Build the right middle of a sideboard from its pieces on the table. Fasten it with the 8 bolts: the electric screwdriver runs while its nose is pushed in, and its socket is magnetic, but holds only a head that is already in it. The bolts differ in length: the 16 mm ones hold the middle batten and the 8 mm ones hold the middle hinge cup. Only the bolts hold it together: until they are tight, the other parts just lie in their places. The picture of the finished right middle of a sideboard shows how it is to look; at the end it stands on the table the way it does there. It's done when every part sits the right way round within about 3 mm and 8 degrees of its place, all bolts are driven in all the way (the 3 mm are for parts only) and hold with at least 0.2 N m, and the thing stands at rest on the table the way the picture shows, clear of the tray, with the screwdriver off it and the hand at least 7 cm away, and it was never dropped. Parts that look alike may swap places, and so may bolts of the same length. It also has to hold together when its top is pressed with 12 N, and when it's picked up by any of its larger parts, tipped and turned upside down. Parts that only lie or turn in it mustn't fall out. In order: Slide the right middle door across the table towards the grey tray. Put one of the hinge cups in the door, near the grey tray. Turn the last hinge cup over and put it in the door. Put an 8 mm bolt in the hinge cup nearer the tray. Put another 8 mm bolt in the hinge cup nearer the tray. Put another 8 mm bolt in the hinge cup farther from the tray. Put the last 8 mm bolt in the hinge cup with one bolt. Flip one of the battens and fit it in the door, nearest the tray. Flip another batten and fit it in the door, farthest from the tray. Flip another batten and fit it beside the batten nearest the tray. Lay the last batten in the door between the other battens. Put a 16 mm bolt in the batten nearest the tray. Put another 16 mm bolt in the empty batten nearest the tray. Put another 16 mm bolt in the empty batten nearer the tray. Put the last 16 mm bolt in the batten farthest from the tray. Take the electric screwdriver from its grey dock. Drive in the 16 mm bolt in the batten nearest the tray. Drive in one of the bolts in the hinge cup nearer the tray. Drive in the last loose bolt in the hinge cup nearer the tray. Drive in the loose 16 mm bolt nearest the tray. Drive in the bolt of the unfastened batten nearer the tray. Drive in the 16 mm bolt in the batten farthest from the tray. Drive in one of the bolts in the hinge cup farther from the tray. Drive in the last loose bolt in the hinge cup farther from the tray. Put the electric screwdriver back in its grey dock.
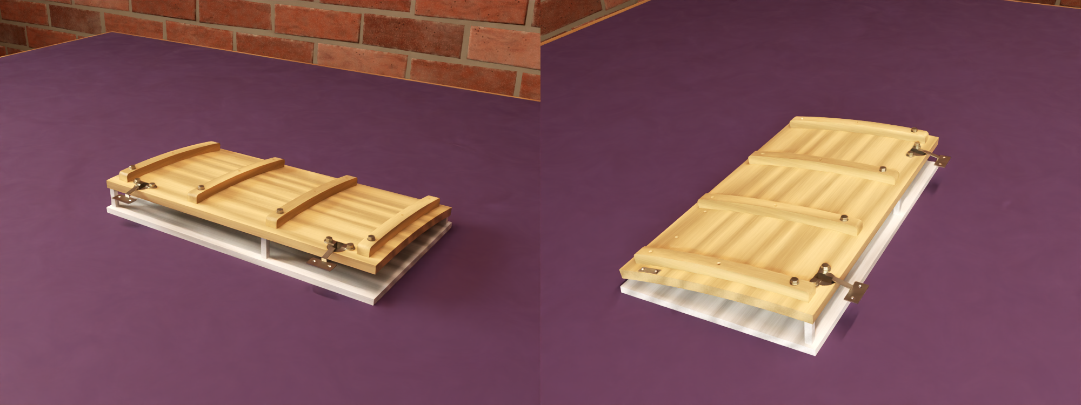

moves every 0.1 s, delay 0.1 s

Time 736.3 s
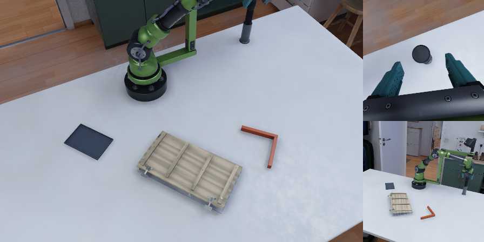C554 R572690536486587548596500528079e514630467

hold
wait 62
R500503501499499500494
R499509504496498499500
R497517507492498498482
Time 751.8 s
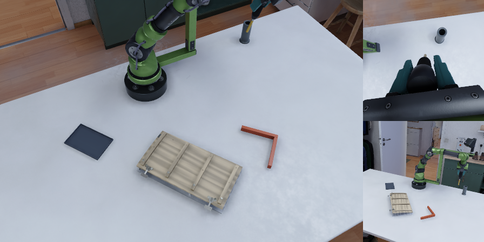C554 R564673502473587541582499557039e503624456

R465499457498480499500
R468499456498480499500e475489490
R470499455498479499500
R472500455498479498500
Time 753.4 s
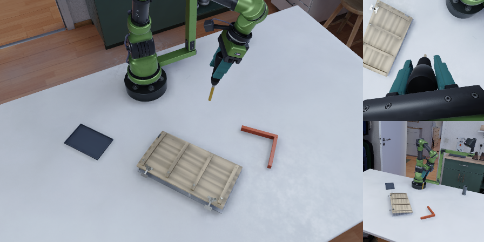C554 R520676420465593495482499598039e470611457

R465505463500484498500
R463506467500484498500
R463507469501484498500
R461507471501483498500
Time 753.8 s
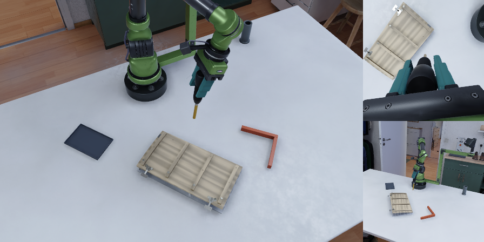C554 R504679404470594487458499591039e466610465

R459507474501482499500
R458508477501482499500
R457510478501481498500
R460510477502481498500
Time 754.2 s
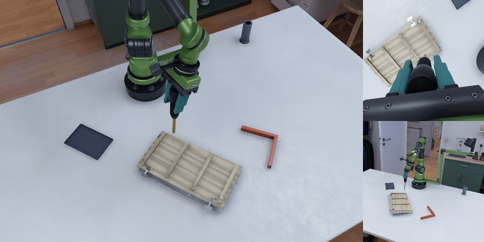C554 R486683393477596482435498576039e465610471

R465511477502482499500
R472513478501484500500
R478514479501487500500
R483513482501490499500
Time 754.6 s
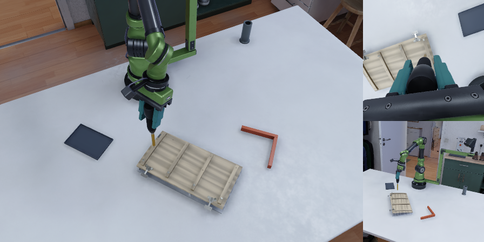C554 R471689383484596479417498556039e463610466

R488512487501493499500
R493509492500496500500
R497505496500498500500
R499501499500499500500
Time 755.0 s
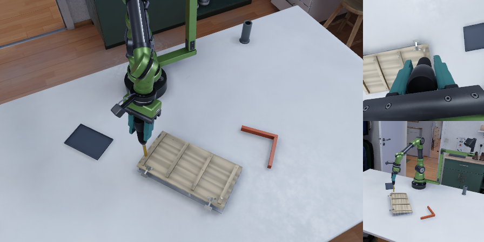C554 R466694378486597479412498548039e462610461

hold
R501499500
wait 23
R500500500
R501501500
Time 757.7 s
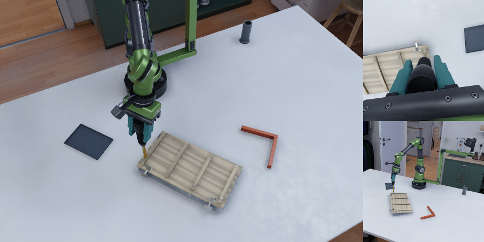C554 R466694378486597479412498548039e462610461

R501503500
R501504500
R501503500
R501502500
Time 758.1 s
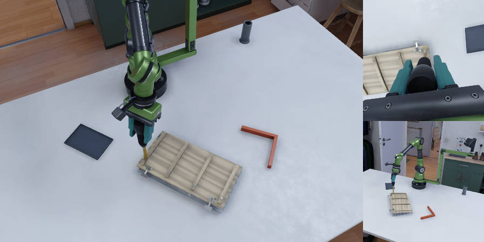C554 R467696378486597479412498548039e462610460

hold
R500500501
R500500501
hold
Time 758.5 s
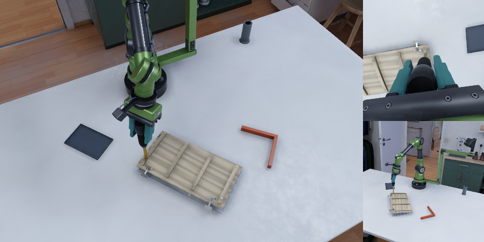C554 R467696378486597479412498548039e462610461

R500500500
hold
hold
R500501500
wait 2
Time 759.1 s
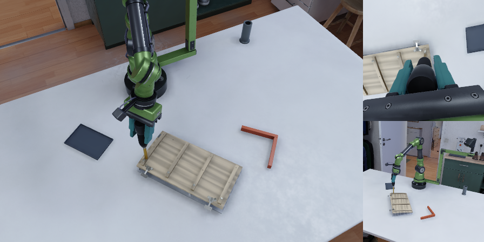C554 R467696378486597479412498548039e462610460

hold
hold
hold
hold
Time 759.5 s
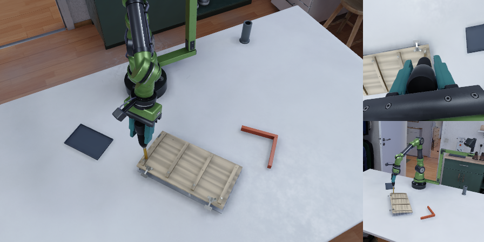C554 R467696378486597479412498548039e462610460

hold
hold
hold
hold
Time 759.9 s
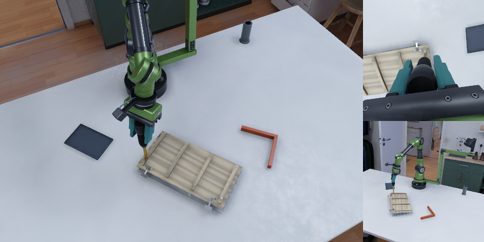C554 R467696378486597479412498548039e462610460

hold
hold
hold
hold
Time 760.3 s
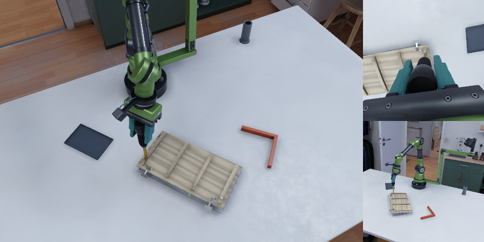C554 R467696378486597479412498548039e462610460

hold
hold
hold
hold
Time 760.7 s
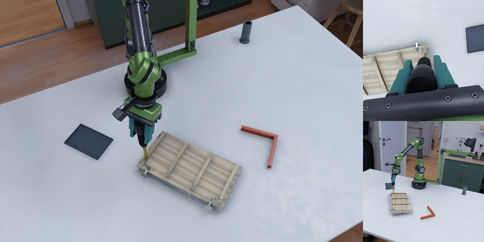C554 R467696378486597479412498548039e462610460

hold
hold
hold
hold
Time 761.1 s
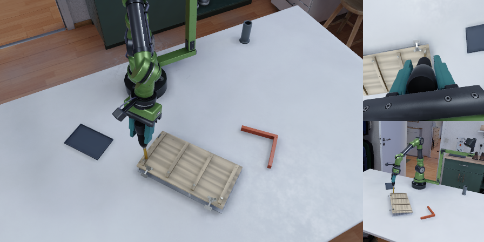C554 R467696378486597479412498548039e462610460

hold
hold
hold
hold
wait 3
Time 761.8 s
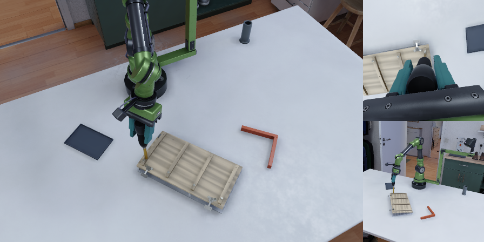C554 R467696378486597479412498548039e462610460

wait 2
R500498500
R499495499
R498492497
R498491496
R497494494
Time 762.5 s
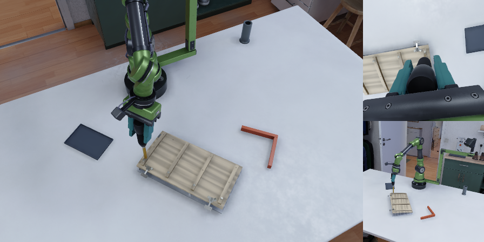C554 R466694377487597479412498548039e462610461

R496498494
R497500495
hold
R499499499
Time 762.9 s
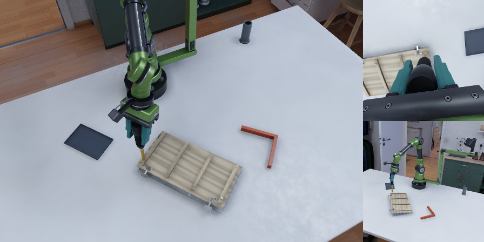C554 R465694375487597479412498548039e462610459

hold
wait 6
R500500500
hold
R500501500
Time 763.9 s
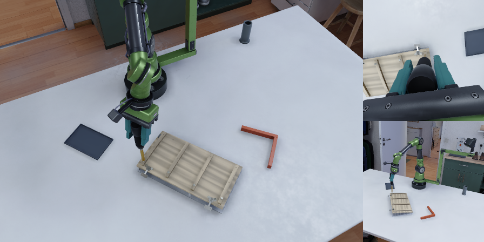C554 R465694375486597479412498548039e461610459

R500501500
hold
hold
hold
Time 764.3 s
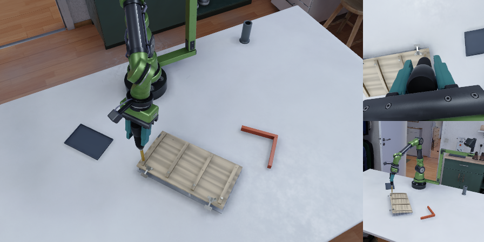C554 R465694375486597479412498548039e461610459

hold
hold
hold
hold
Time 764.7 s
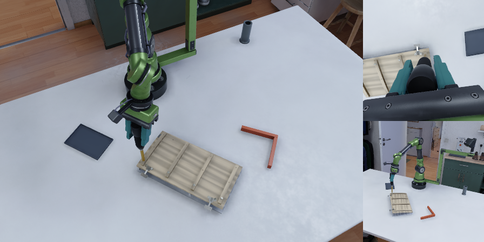C554 R465694375487597479412498548039e461610458

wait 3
R500500500
R501503500
R501505501
R500506501
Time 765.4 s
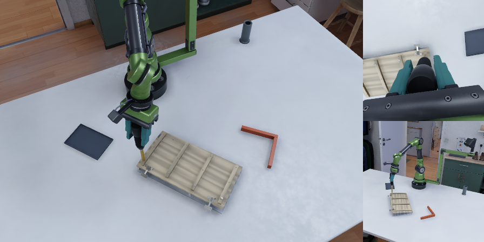C554 R465695375486597479412498548039e461610458

hold
R500504500
R500505500
hold
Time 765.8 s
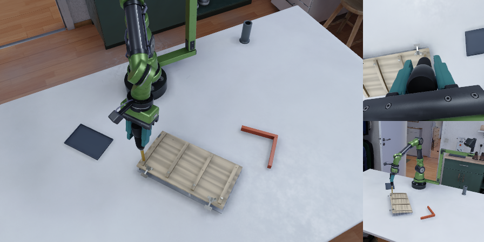C554 R465695375486597479412498548039e461611458

R500505500
hold
hold
R500505500
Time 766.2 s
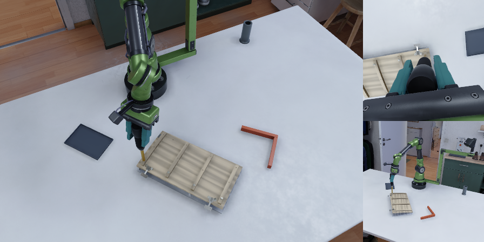C554 R465695375486597479412498548039e461611458

hold
R500505500
hold
R500506501
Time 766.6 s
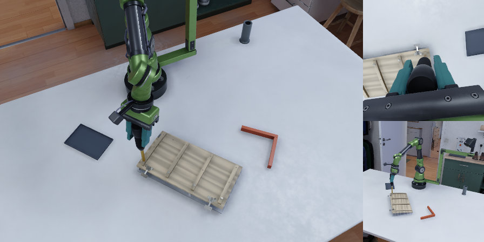C554 R465696375486597479412498548039e461611458

hold
R500505500
hold
hold
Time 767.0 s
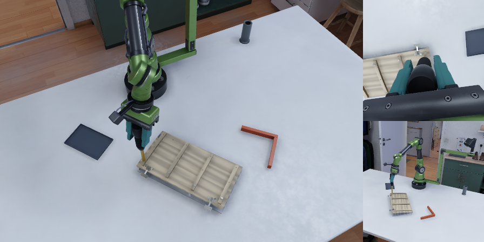C554 R465696375486597479412498548039e461611458

hold
R500506501
hold
hold
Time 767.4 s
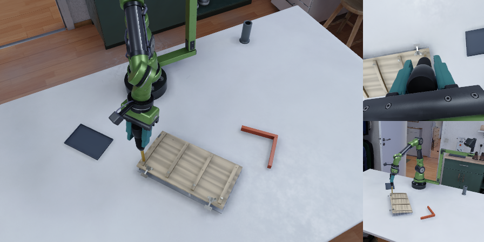C554 R465696375486597479412498548039e461611458

R500505500
hold
hold
hold
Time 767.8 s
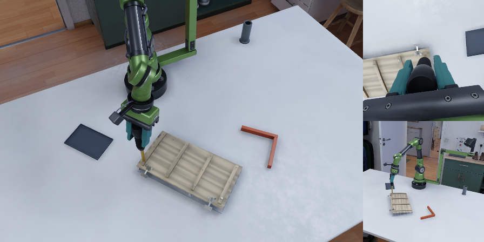C554 R465696375486597479412498548039e461611458

R500506500
hold
hold
R500505501
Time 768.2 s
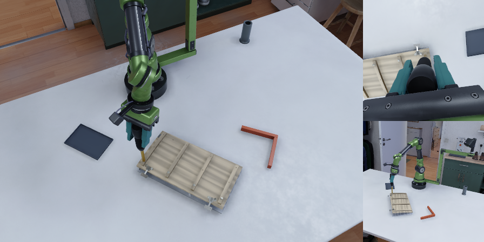C554 R465696375486597479412498548039e461611457

hold
hold
R500506500
hold
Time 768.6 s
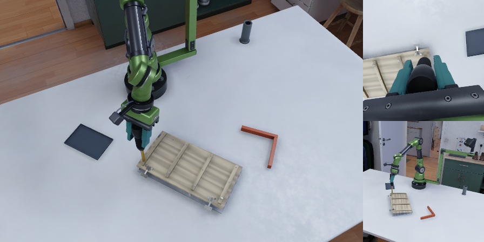C554 R465696375486597479412498548039e461611458

hold
hold
hold
hold
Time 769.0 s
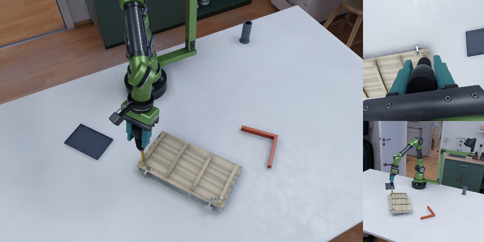C554 R465697375486597479412498548039e461611457

hold
hold
hold
R500506501
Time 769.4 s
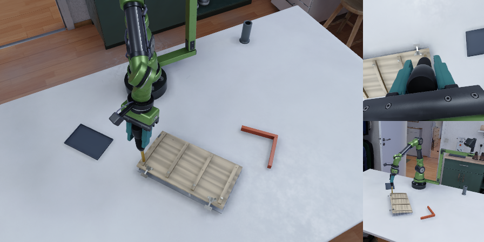C554 R465697375486597479412498548039e461611457

hold
hold
hold
hold
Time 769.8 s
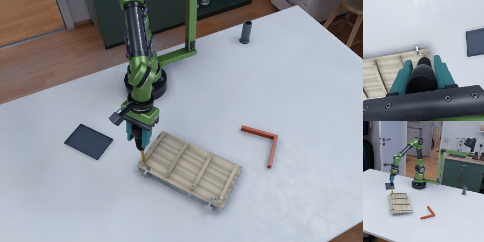C554 R465697375486597479412498548039e461611457

hold
hold
hold
hold
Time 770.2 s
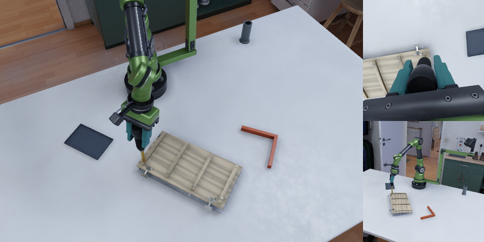C554 R465697375486597479412498548039e461611457

R500506500
hold
hold
hold
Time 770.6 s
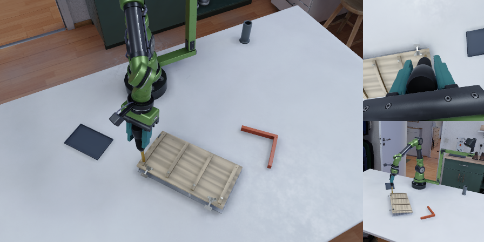C554 R465697375487597479412498547039e461611457

R500505501
hold
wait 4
R500504501
R500502501
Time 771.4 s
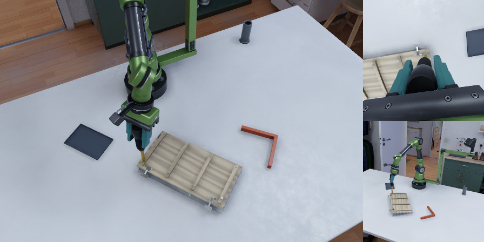C554 R465697375486597479412498548039e461611457

R501500500501500501500
R503500499502500503500
R507502497503500506500
R511502495505500509500
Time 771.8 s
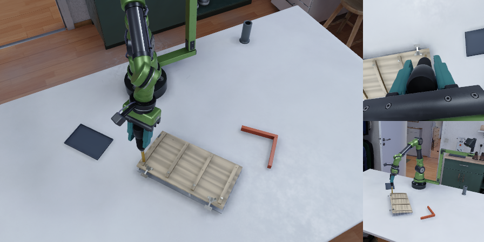C554 R467696374482596481412492548039e462611455

R513503494506500511500
R514504493506500511500
R513505493506500511500
R513506493506500510500
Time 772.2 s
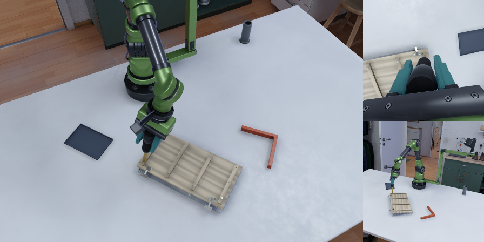C554 R472697371464593491416472546039e465615442

R512506494505500509500
R511506495504499508500
R508505496503499505500
R504503498501500502500
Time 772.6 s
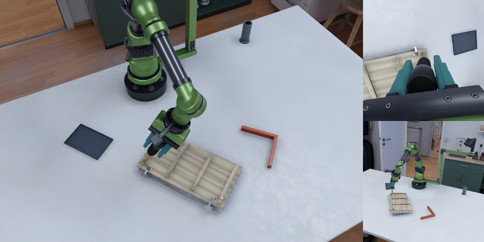C554 R477699369451587498421457543039e470620433

R502501499
R501499500
R500497500
R500496500
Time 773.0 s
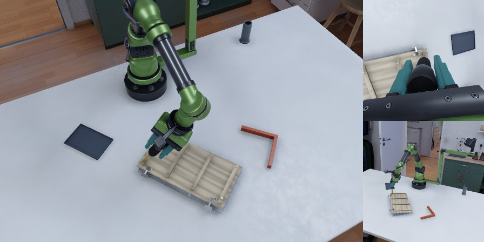C554 R477698369452588498421457544039e470620433

R500495500
R500495500
hold
R500498500
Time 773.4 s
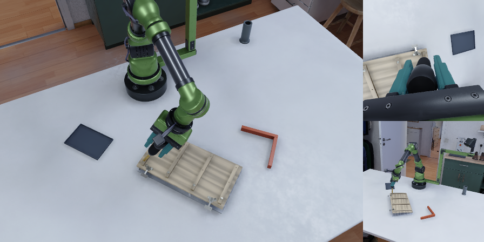C554 R477697368452588497421458544039e470619434

hold
hold
Re509499504
hold
hold
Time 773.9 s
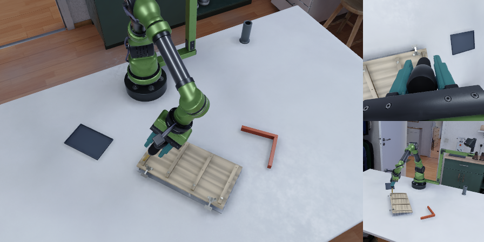C554 R477697369452588498421458543039e472619435

hold
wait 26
R499498500500500499500
R498495501498500497500
R494493505496500492500
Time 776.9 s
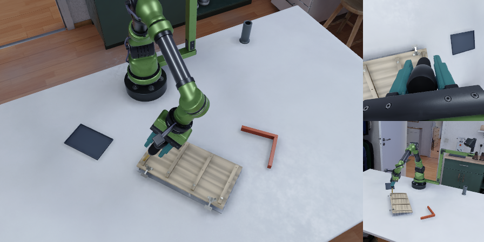C554 R477696369453588497420459544039e471618436

R489493508493500486500
R485495510491500482500
R484498510490500481500
R487500508491500484500
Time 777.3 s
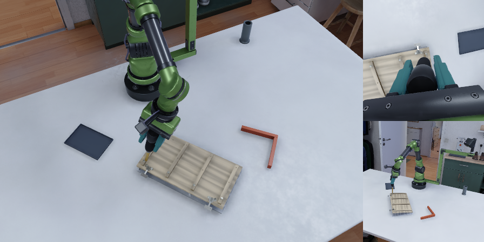C554 R472694372474596486413483547039e464612452

R492501505494500490500
R496500503497500495500
hold
hold
